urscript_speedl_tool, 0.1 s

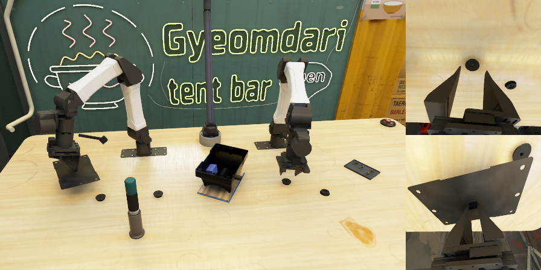R -460 677 955, -21 96 -16, 50 -4 -87, 17. L 326 718 979, -1 100 -8, 100 0 -7, 52. Camera 761, 0 49 87, 100 -1 0

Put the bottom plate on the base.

speedl(in_tool([0.088, 0.190, -0.048, -0.21, 0.04, -0.85]), a=5) # right
rq_move(230) # right
speedl(in_tool([-0.012, -0.002, 0.003, 0.00, -0.05, 0.01]), a=5) # left
rq_move(78) # left
